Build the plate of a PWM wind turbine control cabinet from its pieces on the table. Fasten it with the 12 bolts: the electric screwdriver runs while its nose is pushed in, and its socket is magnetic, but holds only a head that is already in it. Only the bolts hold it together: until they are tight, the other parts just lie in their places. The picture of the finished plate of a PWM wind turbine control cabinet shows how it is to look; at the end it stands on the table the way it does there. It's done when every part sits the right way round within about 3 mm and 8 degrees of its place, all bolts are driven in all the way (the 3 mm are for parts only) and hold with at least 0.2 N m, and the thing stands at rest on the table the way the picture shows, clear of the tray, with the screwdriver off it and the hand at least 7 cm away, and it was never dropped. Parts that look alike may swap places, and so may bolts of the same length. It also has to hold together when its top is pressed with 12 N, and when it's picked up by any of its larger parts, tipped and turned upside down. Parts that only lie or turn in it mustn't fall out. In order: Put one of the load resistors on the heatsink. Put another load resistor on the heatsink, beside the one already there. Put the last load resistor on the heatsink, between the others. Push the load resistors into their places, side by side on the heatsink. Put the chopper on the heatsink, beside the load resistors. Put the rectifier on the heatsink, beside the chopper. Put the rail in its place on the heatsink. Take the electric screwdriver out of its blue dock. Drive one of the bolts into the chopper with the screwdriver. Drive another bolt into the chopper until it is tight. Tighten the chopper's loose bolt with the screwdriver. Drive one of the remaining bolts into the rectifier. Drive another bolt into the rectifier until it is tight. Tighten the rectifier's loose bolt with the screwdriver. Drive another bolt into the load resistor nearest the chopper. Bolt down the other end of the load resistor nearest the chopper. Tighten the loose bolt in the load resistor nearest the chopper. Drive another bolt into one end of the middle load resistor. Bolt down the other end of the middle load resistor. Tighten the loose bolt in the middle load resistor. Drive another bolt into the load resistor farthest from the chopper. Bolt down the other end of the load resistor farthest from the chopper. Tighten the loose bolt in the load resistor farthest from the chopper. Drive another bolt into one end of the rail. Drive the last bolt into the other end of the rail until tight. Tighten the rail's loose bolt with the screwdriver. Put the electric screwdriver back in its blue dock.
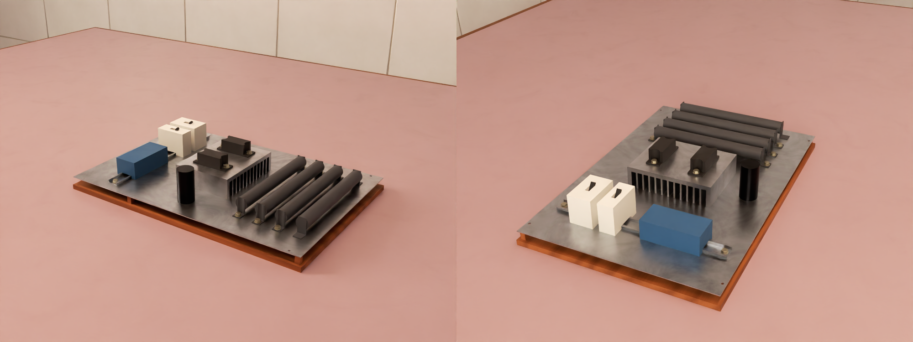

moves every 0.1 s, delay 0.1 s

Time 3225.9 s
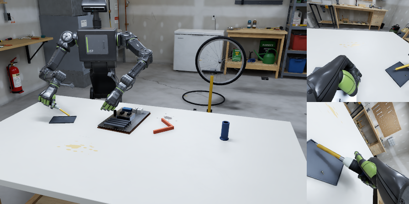C521 R331661637466594491490488401000t565596578i521530570m505529561r489528555l473537570e303632724 L420656622438577514510490599000t521456580i517453624m506456574r490460566l478462560e483594706

R499475511498490513500
R501476511498490513500
R503477512498490513500
R504478512498490514500
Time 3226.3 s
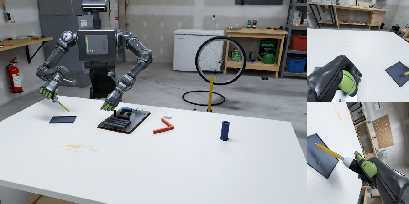C521 R330651641450585482508484402000t565596578i521530570m505529561r489528555l473537570e297629725 L420656622438577514510490599000t521456580i517453624m506456574r490460566l478462560e483594706

R505479512498490514500
R506479512498490513500
R507480512498490513500
R507481513498490514500
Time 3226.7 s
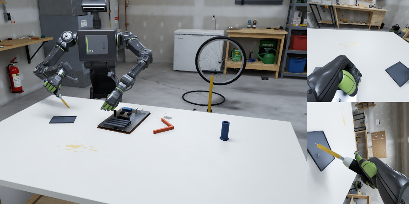C521 R331642646437572470527484405000t565596578i521530570m505529561r489528555l473537570e294626724 L420656622438577514510490599000t521456580i517453624m506456574r490460566l478462560e483594706

R509482514498490514500
R510482514498490513500e495491496
R511483515498490513500
R511483516498490513500
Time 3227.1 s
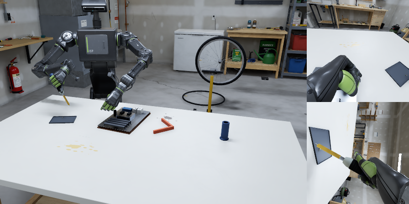C521 R334634651429556457544488411000t565596578i521530570m505529561r489528555l473537570e291623724 L420656622438577514510490599000t521456580i517453624m506456574r490460566l478462560e482594706

R511484518499490513500
R512485518498490514500
R513487518498491513500
R512489517498492512500
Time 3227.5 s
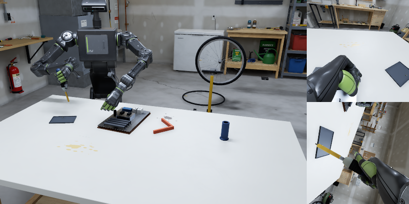C521 R339627658427539444559496419000t565596578i521530570m505529561r489528555l473537570e290621723 L420656622438577514510490599000t521456580i517453624m506456574r490460566l478462560e482594706

R510490515499492510500
R508492513499494508500
R506494510499496506500
R503497506
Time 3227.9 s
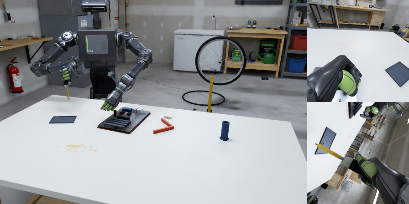C521 R343623663428527436567504426000t565596578i521530570m505529561r489528555l473537570e290620722 L420656622438577514510490599000t521456580i517453624m506456574r490460566l478462560e482594706

hold
hold
hold
hold
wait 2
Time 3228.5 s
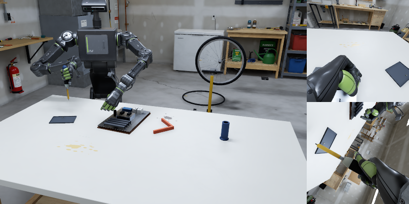C521 R344623664428525435568504427000t565596578i521530570m505529561r489528555l473537570e290621722 L420656622438577514510490599000t521456580i517453624m506456574r490460566l478462560e482594706

hold
B501502503
B503511513
B507524529
R506497500501500500500 B511538545
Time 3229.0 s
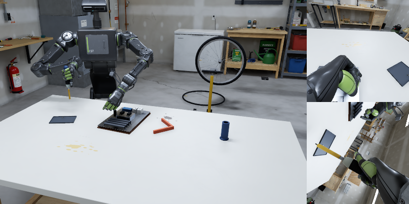C521 R348623662430526433570504428000t565596578i521530570m505529561r489528555l473537570e292621720 L426655622438578513507490599000t521456580i517453624m506456574r490460566l478462560e485594707

R509497500 B514548558
B515555565
B515556567
B513552563
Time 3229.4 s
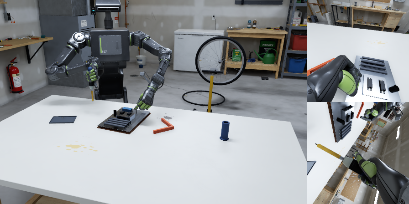C521 R394623652443526422581505442000t565596578i521530570m505529561r489528555l473537570e325621701 L477656627436577502490489599000t521456580i517453624m506456574r490460566l478462560e516594720

B512545555
B509535542
B506522526
hold
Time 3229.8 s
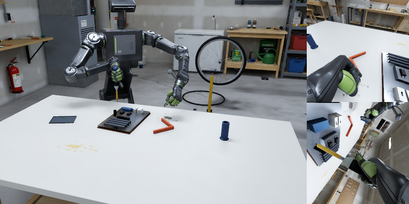C521 R432622651455526414589505455000t565596578i521530570m505529561r489528555l473537570e358621688 L518656639436577492475490596000t521456580i517453624m506456574r490460566l478462560e545594738

hold
hold
hold
R504498502500499500500
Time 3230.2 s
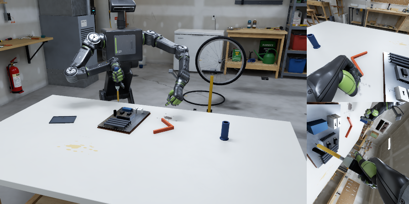C521 R431623651456526414589504455000t565596578i521530570m505529561r489528555l473537570e361620687 L517655639437577492475490596000t521456580i517453624m506456574r490460566l478462560e547594740

hold
hold
hold
hold
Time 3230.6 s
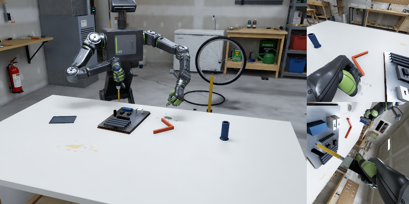C521 R433623651456526414590505456000t565596578i521530570m505529561r489528555l473537570e361620687 L519656639437577492474489596000t521456580i517453624m506456574r490460566l478462560e547594740

hold
hold
hold
hold
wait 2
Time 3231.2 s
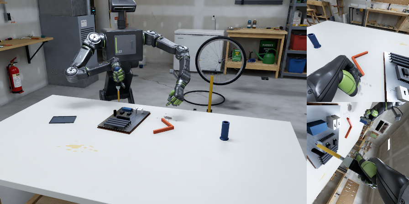C521 R432623651456526414590505456000t565596578i521530570m505529561r489528555l473537570e361620687 L519656639437577492474490596000t521456580i517453624m506456574r490460566l478462560e547594740

hold
hold
hold
hold
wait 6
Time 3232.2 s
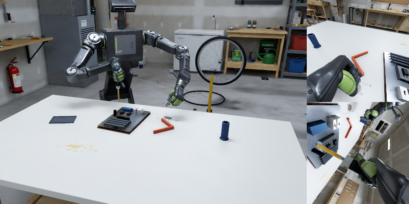C521 R432623651456526414590505456000t565596578i521530570m505529561r489528555l473537570e361620687 L518656639437577492474490596000t521456580i517453624m506456574r490460566l478462560e547594740

hold
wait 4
R501499502
R502501503500501500500
R502509504
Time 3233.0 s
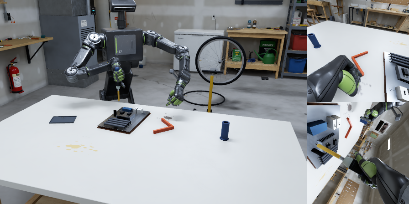C521 R432623651456526414590505456000t565596578i521530570m505529561r489528555l473537570e361620687 L518656639437577492474490596000t521456580i517453624m506456574r490460566l478462560e547594740

R503519504501501500500
R502521504
R501517503
R500512502
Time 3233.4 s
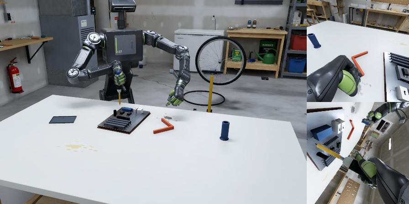C521 R434630652455526415589505454000t565596578i521530570m505529561r489528555l473537570e362624689 L518656639437577492474490596000t521456580i517453624m506456574r490460566l478462560e547594740

R501509501
R500505501
hold
hold
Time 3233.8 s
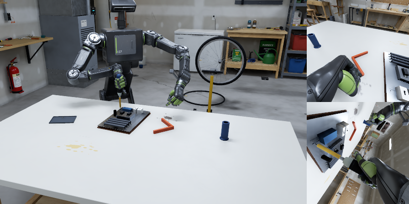C521 R434634653455526415589505455000t565596578i521530570m505529561r489528555l473537570e362625691 L518656639437577492474490596000t521456580i517453624m506456574r490460566l478462560e547594740

hold
hold
hold
hold
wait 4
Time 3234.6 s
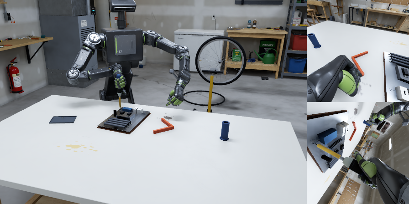C521 R434634653455526415589505455000t565596578i521530570m505529561r489528555l473537570e362625691 L518656639437577492474490596000t521456580i517453624m506456574r490460566l478462560e547594740

hold
hold
hold
hold
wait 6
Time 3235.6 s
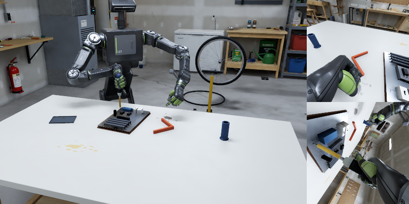C521 R434634653455526415589505455000t565596578i521530570m505529561r489528555l473537570e362625691 L518656639437577492474490596000t521456580i517453624m506456574r490460566l478462560e547594740

hold
hold
hold
hold
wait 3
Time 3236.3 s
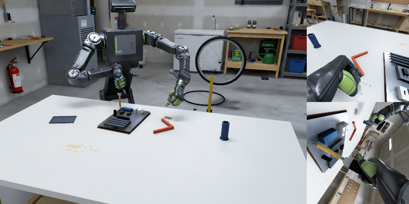C521 R434634653455526415589505455000t565596578i521530570m505529561r489528555l473537570e362625691 L518656639437577492474490596000t521456580i517453624m506456574r490460566l478462560e547594740

hold
hold
hold
hold
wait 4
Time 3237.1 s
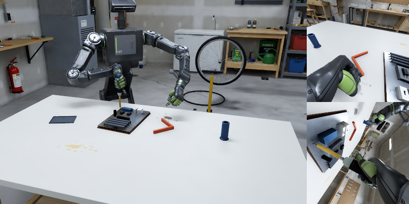C521 R434634653455526415589505455000t565596578i521530570m505529561r489528555l473537570e362625691 L518656639437577492474490596000t521456580i517453624m506456574r490460566l478462560e547594740

hold
hold
hold
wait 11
R500499501500501499500
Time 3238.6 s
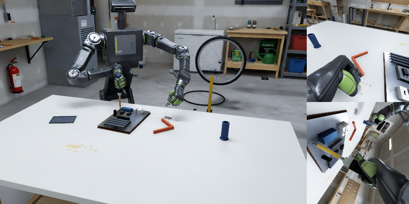C521 R434634653455526415589505455000t565596578i521530570m505529561r489528555l473537570e362625691 L518656639437577492474490596000t521456580i517453624m506456574r490460566l478462560e547594740

hold
R500498501500500500500
hold
hold
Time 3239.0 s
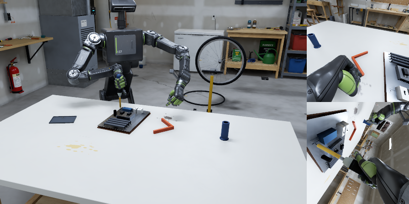C521 R434634653454526415589505454000t565596578i521530570m505529561r489528555l473537570e362625691 L518656639437577492474490596000t521456580i517453624m506456574r490460566l478462560e547594740

hold
hold
hold
hold
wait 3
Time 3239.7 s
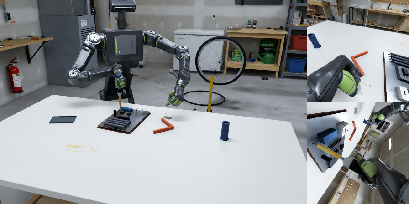C521 R434634653455526415589505454000t565596578i521530570m505529561r489528555l473537570e362625691 L518656639437577492474490596000t521456580i517453624m506456574r490460566l478462560e547594740

hold
hold
hold
hold
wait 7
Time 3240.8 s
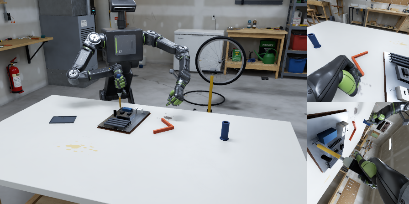C521 R434634653455526415589505454000t565596578i521530570m505529561r489528555l473537570e362625691 L518656639437577492474490596000t521456580i517453624m506456574r490460566l478462560e547594740

hold
hold
hold
hold
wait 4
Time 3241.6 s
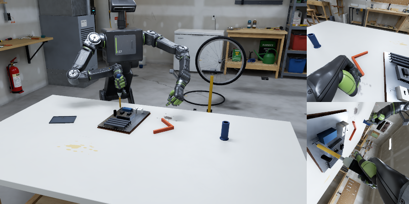C521 R434634653455526415589505454000t565596578i521530570m505529561r489528555l473537570e362625691 L518656639437577492474490596000t521456580i517453624m506456574r490460566l478462560e547594740

hold
hold
hold
hold
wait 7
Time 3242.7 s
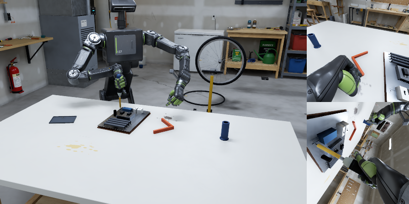C521 R434634653455526415589505454000t565596578i521530570m505529561r489528555l473537570e362625691 L518656639437577492474490596000t521456580i517453624m506456574r490460566l478462560e547594740

hold
hold
hold
hold
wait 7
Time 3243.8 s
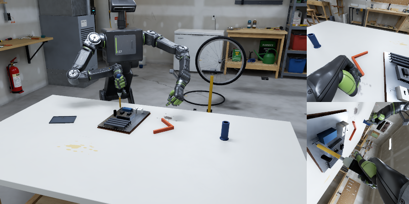C521 R434634653455526415589505454000t565596578i521530570m505529561r489528555l473537570e362625691 L518656639437577492474490596000t521456580i517453624m506456574r490460566l478462560e547594740

hold
hold
hold
hold
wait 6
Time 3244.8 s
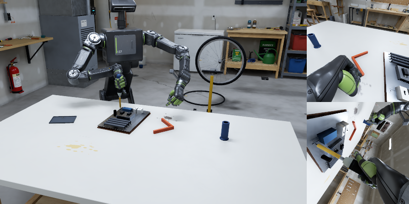C521 R434634653455526415589505454000t565596578i521530570m505529561r489528555l473537570e362625691 L518656639437577492474490596000t521456580i517453624m506456574r490460566l478462560e547594740

hold
hold
hold
hold
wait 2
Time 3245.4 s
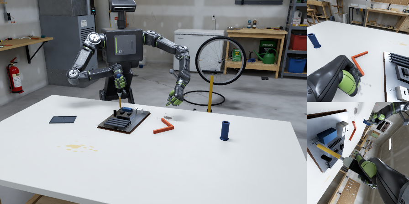C521 R434634653455526415589505454000t565596578i521530570m505529561r489528555l473537570e362625691 L518656639437577492474490596000t521456580i517453624m506456574r490460566l478462560e547594740

hold
hold
hold
hold
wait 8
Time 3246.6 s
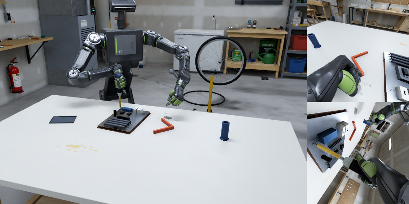C521 R434634653455526415589505454000t565596578i521530570m505529561r489528555l473537570e362625691 L518656639437577492474490596000t521456580i517453624m506456574r490460566l478462560e547594740

hold
hold
hold
hold
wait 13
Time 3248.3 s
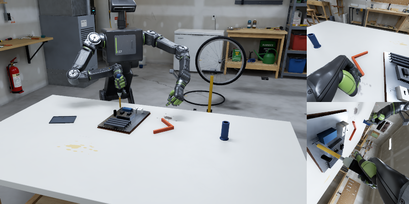C521 R434634653455526415589505454000t565596578i521530570m505529561r489528555l473537570e362625691 L518656639437577492474490596000t521456580i517453624m506456574r490460566l478462560e547594740

hold
hold
hold
hold
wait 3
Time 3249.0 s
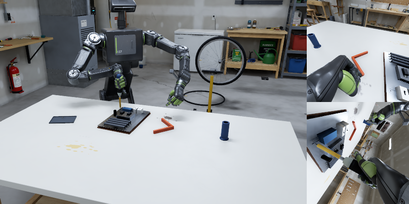C521 R434634653455526415589505454000t565596578i521530570m505529561r489528555l473537570e362625691 L518656639437577492474490596000t521456580i517453624m506456574r490460566l478462560e547594740

hold
hold
hold
hold
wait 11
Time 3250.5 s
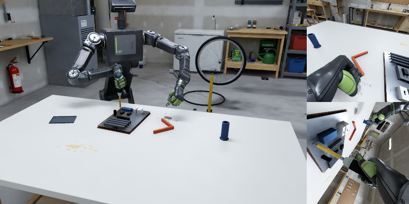C521 R434634653455526415589505454000t565596578i521530570m505529561r489528555l473537570e362625691 L518656639437577492474490596000t521456580i517453624m506456574r490460566l478462560e547594740

hold
R500501501
R499505501
R499506501501500499500
R499504500
R500502501
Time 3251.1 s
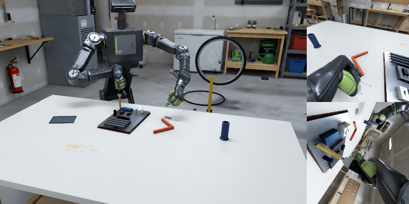C521 R434636653455526415589505454000t565596578i521530570m505529561r489528555l473537570e361626691 L518656639437577492474490596000t521456580i517453624m506456574r490460566l478462560e547594740

R500501502
hold
R499499501
hold
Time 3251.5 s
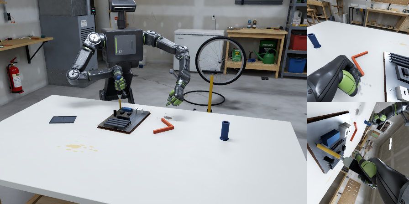C521 R434637653455526415589504454000t565596578i521530570m505529561r489528555l473537570e361626692 L518656639437577492474490596000t521456580i517453624m506456574r490460566l478462560e547594740

hold
hold
hold
hold
hold
hold
R500499501
hold
R500499501500500500500
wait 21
R500498500
R501498500
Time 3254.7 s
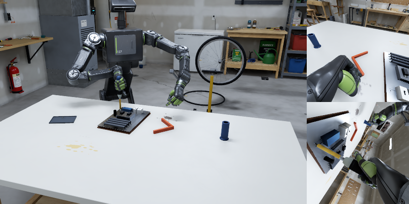C521 R434637652455526415589505454000t565597578i521530570m505529561r489528555l473537570e361626692 L518656639437577492474490596000t521456580i517453624m506456574r490460566l478462560e547594740

hold
R501498500
hold
hold
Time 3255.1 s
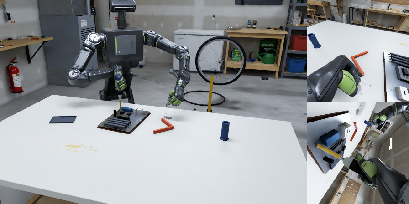C521 R434637652455526415589505454000t565597578i521530570m505529561r489528555l473537570e362626692 L518656639437577492474490596000t521456580i517453624m506456574r490460566l478462560e547594740

R500499501
hold
hold
R499499502
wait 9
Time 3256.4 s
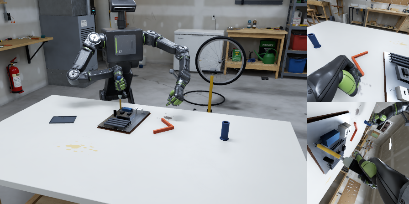C521 R434638652455526415589504454000t565597578i521530570m505529561r489528555l473537570e362626692 L518656639437577492474490596000t521456580i517453624m506456574r490460566l478462560e547594740

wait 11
R500499502
hold
hold
hold
hold
hold
hold
hold
hold
hold
hold
R500499502
R500500502
R500500502
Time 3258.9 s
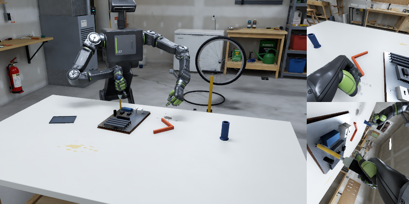C521 R434638653455526415589504454000t565597578i521530570m505529561r489528555l473537570e362627692 L518656639437577492474490596000t521456580i517453624m506456574r490460566l478462560e547594740

hold
R499499501
hold
hold
